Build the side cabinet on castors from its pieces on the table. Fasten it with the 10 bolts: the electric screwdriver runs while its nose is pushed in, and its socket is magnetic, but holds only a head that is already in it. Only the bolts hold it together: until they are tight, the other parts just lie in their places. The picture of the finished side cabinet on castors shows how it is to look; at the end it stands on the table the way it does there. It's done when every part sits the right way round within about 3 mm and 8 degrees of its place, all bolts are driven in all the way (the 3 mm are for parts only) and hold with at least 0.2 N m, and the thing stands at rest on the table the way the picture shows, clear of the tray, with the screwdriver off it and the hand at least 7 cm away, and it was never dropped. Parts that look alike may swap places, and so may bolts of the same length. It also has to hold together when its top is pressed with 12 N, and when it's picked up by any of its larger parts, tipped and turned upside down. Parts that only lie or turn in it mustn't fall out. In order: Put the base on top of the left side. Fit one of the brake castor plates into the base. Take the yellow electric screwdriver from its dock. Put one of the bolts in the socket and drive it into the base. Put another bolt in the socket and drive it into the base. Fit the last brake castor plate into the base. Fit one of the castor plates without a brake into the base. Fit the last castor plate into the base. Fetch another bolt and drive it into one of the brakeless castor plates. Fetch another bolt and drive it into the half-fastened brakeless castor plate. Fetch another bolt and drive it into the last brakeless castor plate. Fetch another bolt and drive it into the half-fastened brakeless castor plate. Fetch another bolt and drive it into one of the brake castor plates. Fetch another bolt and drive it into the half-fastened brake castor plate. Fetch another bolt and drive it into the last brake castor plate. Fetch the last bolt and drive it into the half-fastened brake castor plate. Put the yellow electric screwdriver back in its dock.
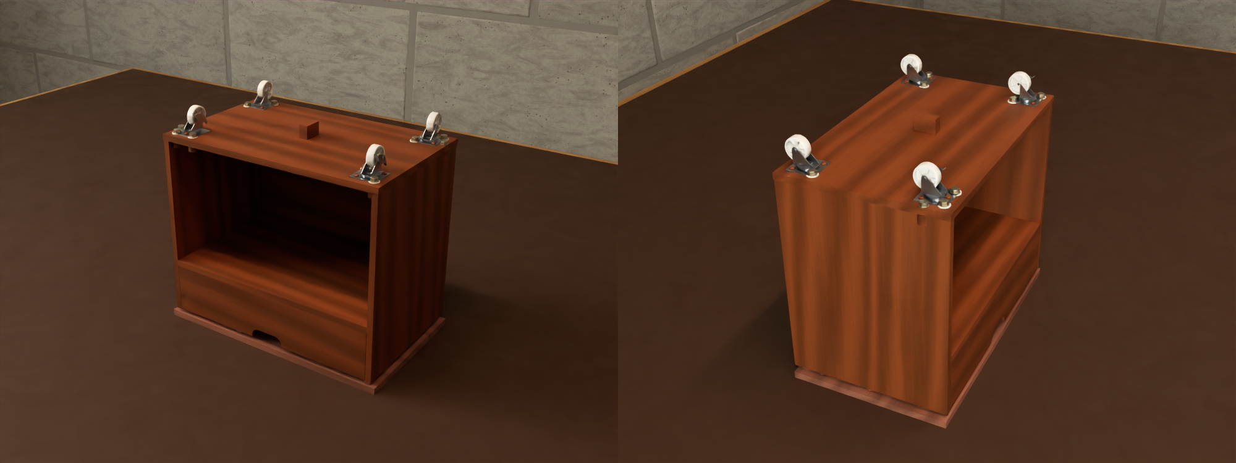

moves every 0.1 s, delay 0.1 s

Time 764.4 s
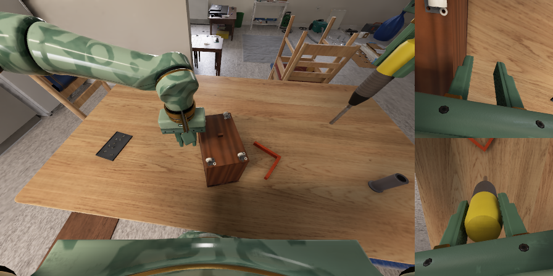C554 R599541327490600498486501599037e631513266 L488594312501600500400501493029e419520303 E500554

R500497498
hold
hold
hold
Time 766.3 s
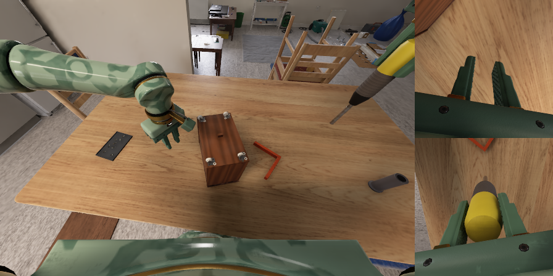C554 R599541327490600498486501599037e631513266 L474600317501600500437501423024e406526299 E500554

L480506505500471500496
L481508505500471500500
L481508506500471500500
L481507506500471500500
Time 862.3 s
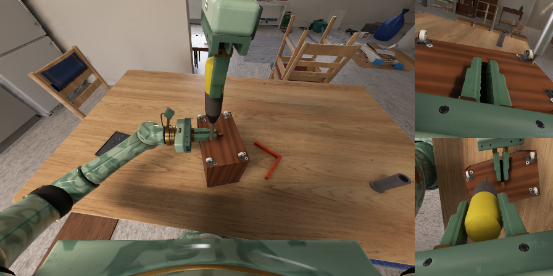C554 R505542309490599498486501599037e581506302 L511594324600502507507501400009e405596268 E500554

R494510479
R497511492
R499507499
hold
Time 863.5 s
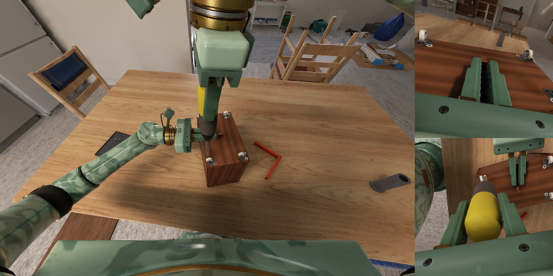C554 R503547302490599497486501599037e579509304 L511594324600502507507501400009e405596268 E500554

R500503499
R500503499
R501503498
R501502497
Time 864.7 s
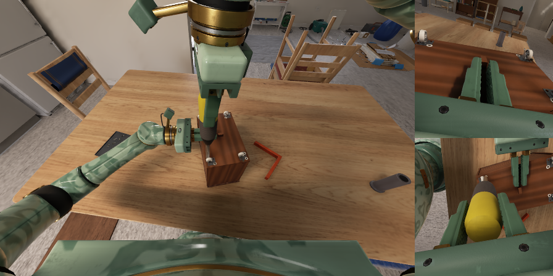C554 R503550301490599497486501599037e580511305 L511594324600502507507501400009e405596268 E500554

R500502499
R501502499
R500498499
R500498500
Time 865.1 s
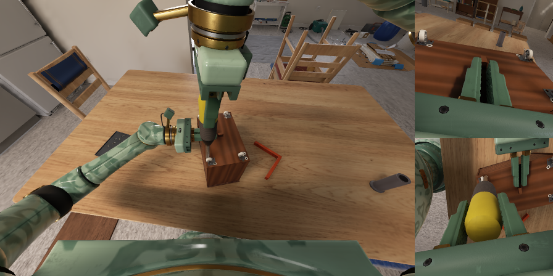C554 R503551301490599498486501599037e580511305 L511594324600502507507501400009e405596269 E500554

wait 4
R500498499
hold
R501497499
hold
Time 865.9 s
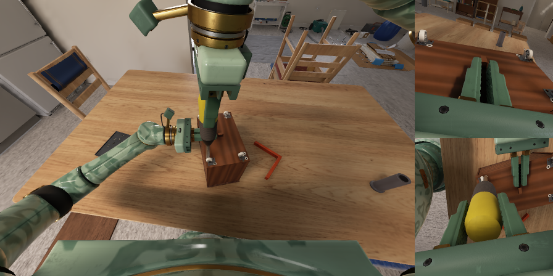C554 R503551301490599497486501599037e580511305 L511594324600502507507501400009e405596268 E500554

R501497499
R501498499
hold
hold
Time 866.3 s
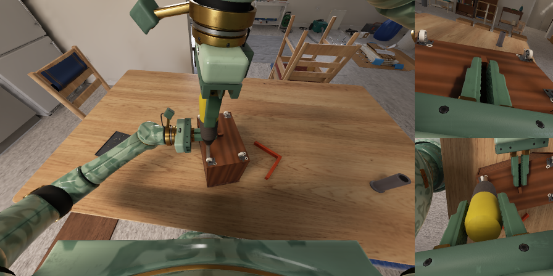C554 R503550301490599498486501599037e580511305 L511594324600502507507501400009e405596268 E500554

hold
R500499500
R500500500
R500500499
R500500499
R500500499
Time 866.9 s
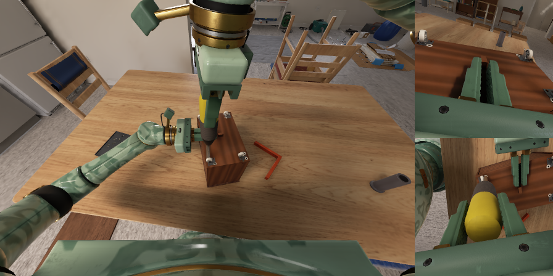C554 R503551301490599497486501599037e580511305 L511594324600502507507501400009e405596268 E500554

R500501499
R501502499
R501504499
R500504499
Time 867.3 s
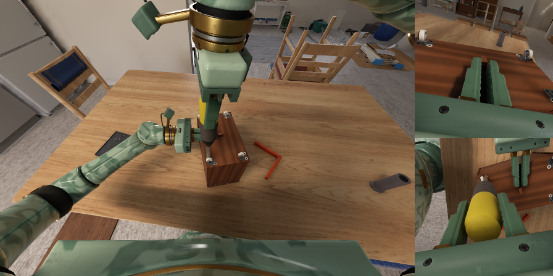C554 R503552301490599498486501599037e580512305 L511594324600502507507501400009e405596268 E500554

R500498499
hold
hold
hold
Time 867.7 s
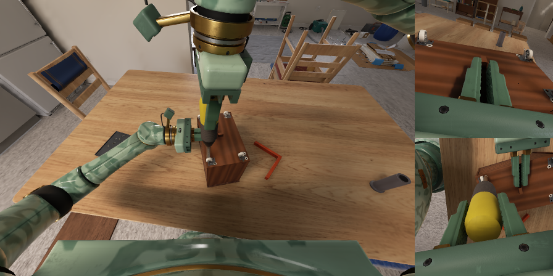C554 R503553301490599498486501599037e580512305 L511594324600502507507501400009e405596268 E500554

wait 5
R500499499
R500500499
R498500499
R497500499
R498500498
R501500497
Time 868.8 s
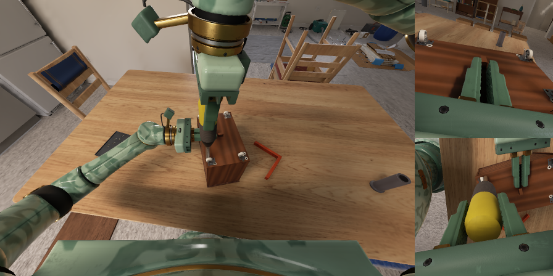C554 R503553301490599498486501599037e579512305 L511594324600502507507501400009e405596268 E500554

R503500497
R505500500
R503500501
R501500502
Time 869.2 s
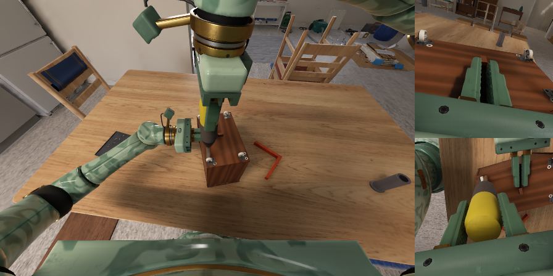C554 R504553301489599498486500599037e581512305 L511594324600502507507501400009e405596268 E500554

R498499501
R497500500
R498500498
R500499497
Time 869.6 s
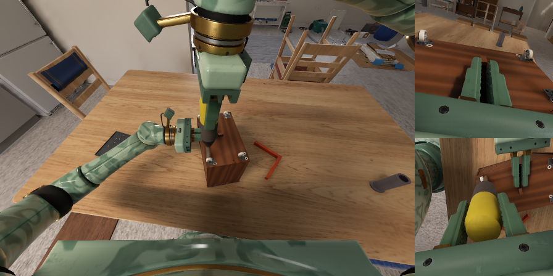C554 R503553301490599497486501599037e580512305 L511594324600502507507501400009e405596268 E500554

R501499497
R501499499
R501500501
R500500501
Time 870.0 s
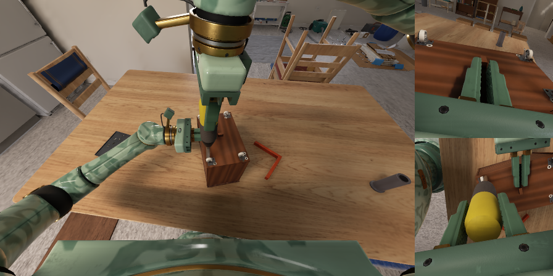C554 R503553301490599498486501599037e580512305 L511594324600502507507501400009e405596268 E500554

R499501500
R499502499
hold
hold
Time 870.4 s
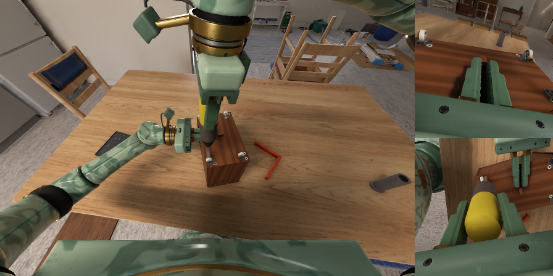C554 R503553301490599498486501599037e580512305 L511594324600502507507501400009e405596268 E500554

R500501499
hold
R501502499
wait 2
R501501499
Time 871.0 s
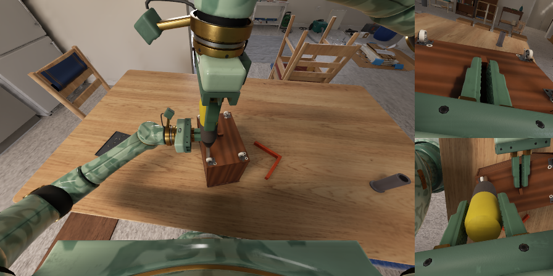C554 R503553301490599498486501599037e580512305 L511594324600502507507501400009e405596268 E500554

hold
R501502499
hold
hold
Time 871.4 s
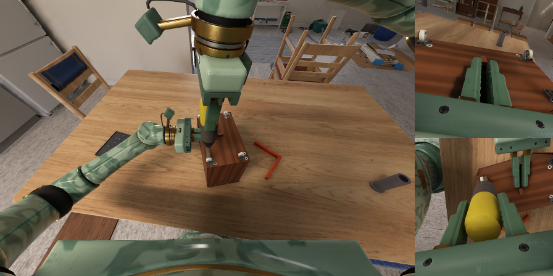C554 R503553301489599498486501599037e581512305 L511594324600502507507501400009e405596268 E500554

hold
R500502499
hold
hold
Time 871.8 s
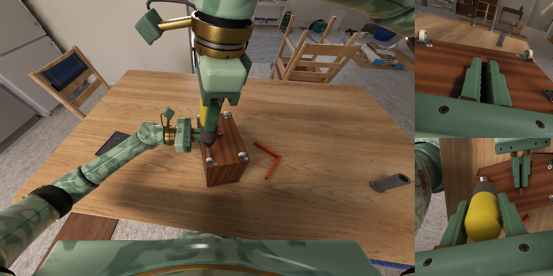C554 R503553301489599498486501599037e580512305 L511594324600502507507501400009e405596268 E500554

hold
hold
R500502500
hold
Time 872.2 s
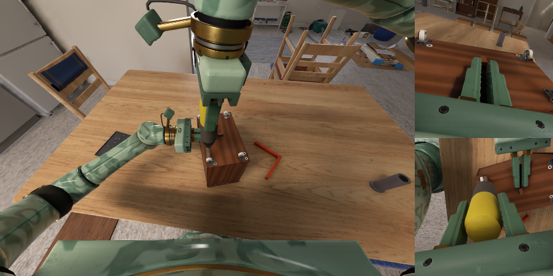C554 R503553301489599498486501599037e580512305 L511594324600502507507501400009e405596268 E500554

hold
R501502499
hold
hold
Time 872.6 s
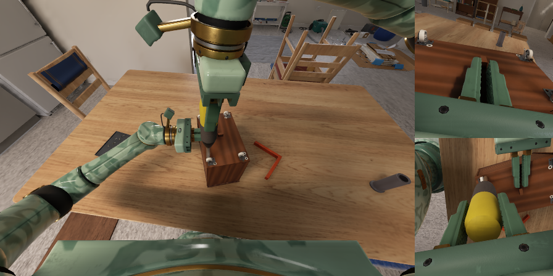C554 R503554301489599498486501599037e580513305 L511594324600502507507501400009e405596268 E500554

hold
hold
hold
R500502499
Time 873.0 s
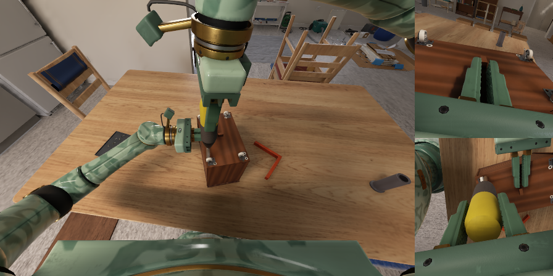C554 R503554301489599498486501599037e581513305 L511594324600502507507501400009e405596268 E500554

hold
hold
hold
R500502499
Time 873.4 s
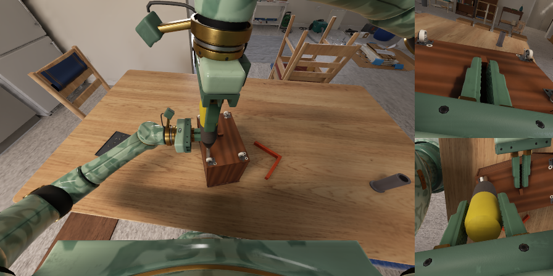C554 R503554301490599498486501599037e580513306 L511594324600502507507501400009e405596268 E500554

hold
hold
hold
hold
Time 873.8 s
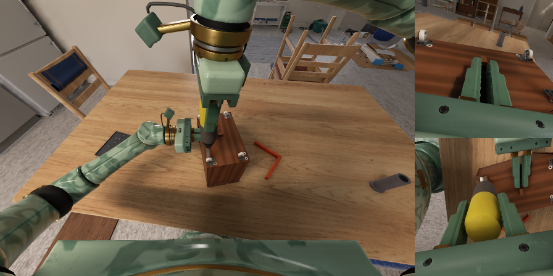C554 R503554301490599498486501599037e580513306 L511594324600502507507501400009e405596268 E500554

hold
R500502500
hold
hold
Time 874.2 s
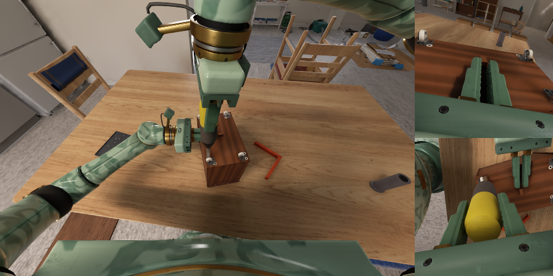C554 R503554301490599498486501599037e580513306 L511594324600502507507501400009e405596269 E500554

hold
hold
hold
R501502500
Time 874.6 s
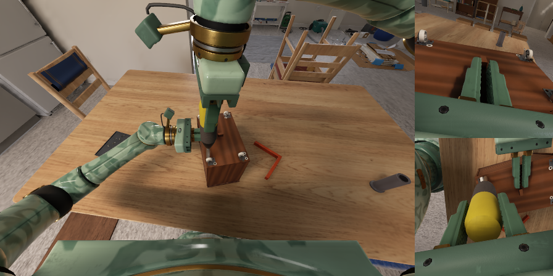C554 R503554301490599498485501599037e580513306 L511594324600502507507501400009e405596269 E500554

hold
hold
R501502499
hold
R501502500
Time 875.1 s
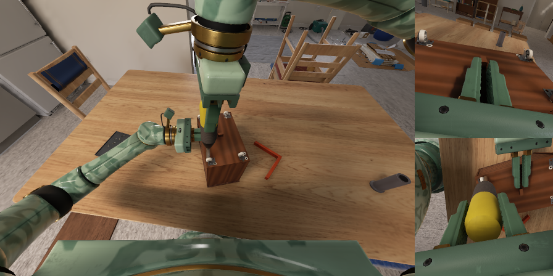C554 R503554301489599498486501599037e580513306 L511594324600502507507501400009e405596269 E500554

hold
hold
hold
hold
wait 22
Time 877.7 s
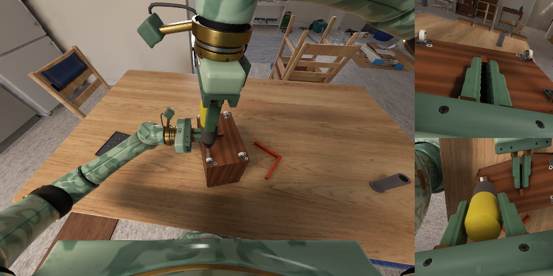C554 R503554301489599497486501599037e581513306 L511594324600502507507501400009e405596269 E500554

hold
hold
hold
hold
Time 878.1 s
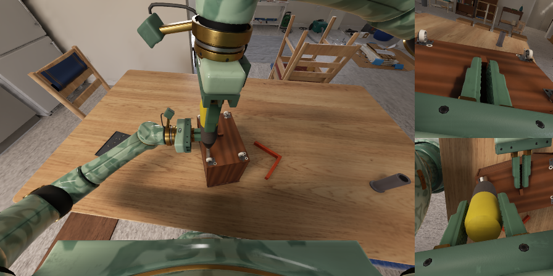C554 R503554301489599497486501599037e581513306 L511594324600502507507501400009e405596269 E500554

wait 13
R501501499
R501498499
R501494499
R500489499
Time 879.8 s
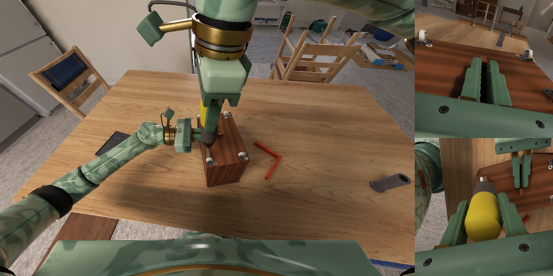C554 R503554301489599497486501599037e581513305 L511594324600502507507501400009e405596268 E500554

R500481499
R501475499
R503475504
R507480516
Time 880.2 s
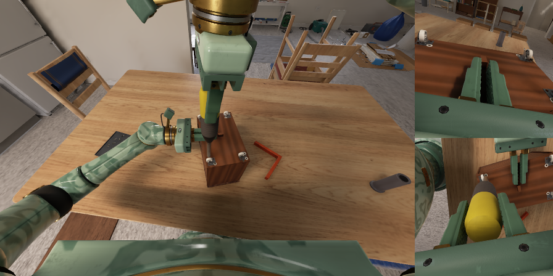C554 R504546301490599497486501599037e580509304 L511594324600502507507501400009e405596268 E500554

R510488526 L498498499
R512494530 L494496499
R512497531 L487492499
R511498531 L477487499500500502500
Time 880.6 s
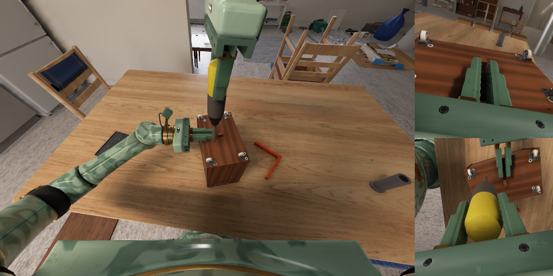C554 R507542312490599497486502599037e582506302 L509593323600503507507500400009e404595268 E500554

R510498529500500499500 L467489500499500505500
R508498521 L457501502498500512500
R505498512 L450513503498500517500
R502498504501500500500 L449518503498500520500
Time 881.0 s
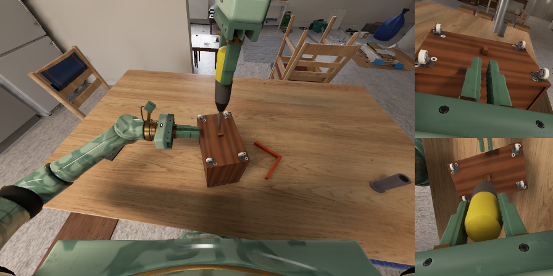C554 R511542323490599497486502599037e584505301 L491592324598518507507499400009e390585265 E500554

L449520502497500521503
L447523501497499522503
R500499499 L445524501497499523497
L446524501497499523500
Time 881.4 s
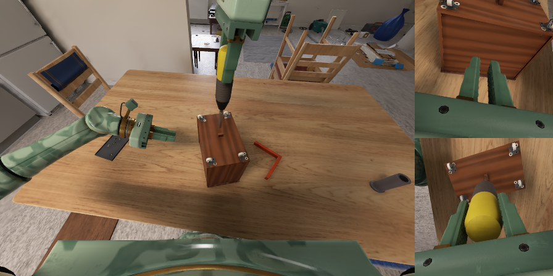C554 R512542323490600497486501599037e584505301 L473600324590543507509497400011e382574263 E500554

L446523502497500522500
L445522503497499522500
L444522503497499523497
L444522502498499523500
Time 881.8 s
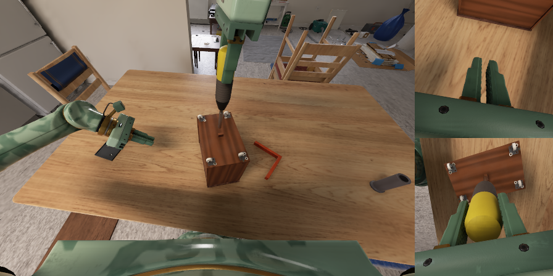C554 R512542323490600497486501599037e584505301 L450610325572569505512496401000e376564260 E500554

L444522502498499523507
L444522502498499522500
L444522503498498522504
L443522504498498523500
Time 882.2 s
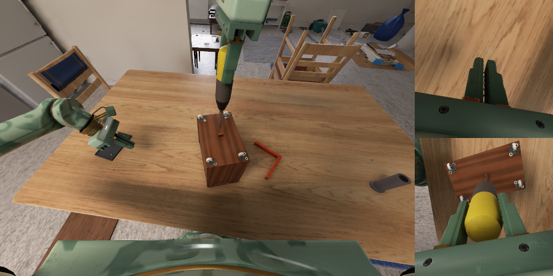C554 R511542323490600497486501599037e584505301 L427619326548588504515496401004e373558258 E500554

L442522504498498523500
L442522503498498523500
L446522501498499522500
L454519500499499520500
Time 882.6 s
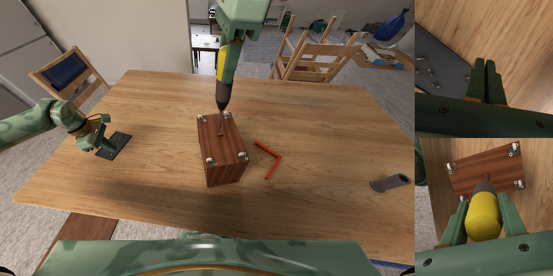C554 R511542323490600497486501599037e584505301 L403628327518598502519498402002e373557258 E500554

L466516500499499516500
L482514501
L495512501
L500507500
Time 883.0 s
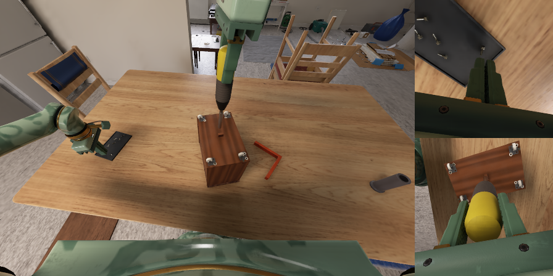C554 R511542323490600497486501599037e584505301 L391635327501600500520500402002e374558260 E500554

hold
L500499499500500501500
hold
hold
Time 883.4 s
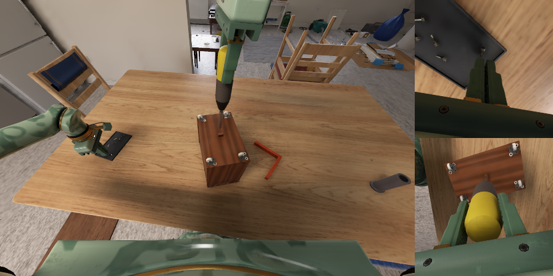C554 R511542323490600497486501599037e584505301 L391636327500600500520500402002e374558260 E500554

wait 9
L500500500500501500500
L500500501500502500500
L500500501501505500500
L500500502501508500500
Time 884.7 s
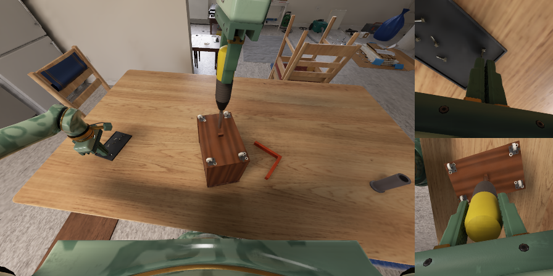C554 R511542323490600497486501599037e584505301 L391637327500600500518500402002e374558261 E500554

L500501502500512500500
L501501502500514500500
L500502502500515500500
L500502501500516500500
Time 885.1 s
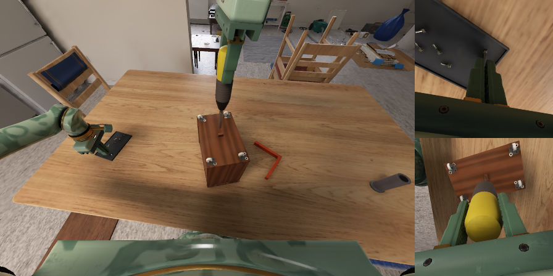C554 R511542323490600497486501599037e584505301 L391637328500600500503500400002e375559261 E500554

L500501501500515500500
L500501501500512500500
L500500501500509500500
L500500501500506500500
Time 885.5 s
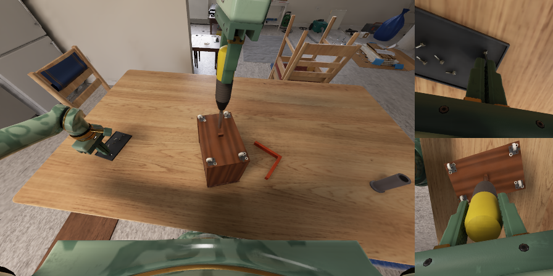C554 R511542323490600497486501599037e584505301 L391638329500600500482500402002e375559262 E500554

L500501500500503500500
L500504499
L500505499
L500506499
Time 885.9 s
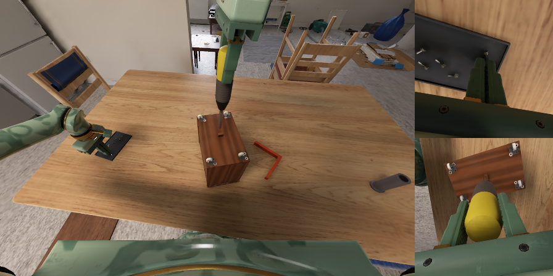C554 R511542323490600497486501599037e584505301 L391639329500600500477500403002e375559263 E500554

L500506500
L500506499
L500505499
L500499499
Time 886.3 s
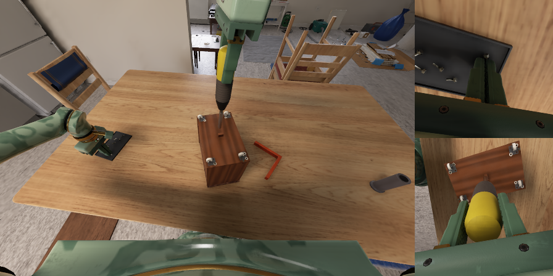C554 R511542324490600497486501599037e584505301 L391641329500600500477500403002e376560263 E500554

hold
hold
hold
hold
